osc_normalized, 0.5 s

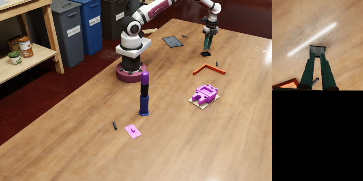R 280 446 811, 0 0 -100, 64 77 0, 14. Camera 630 -968 1528, -42 68 -61, 85 53 0

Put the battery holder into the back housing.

[0.001, -0.013, -0.197, 0.000, 0.000, 0.000, 0.65]
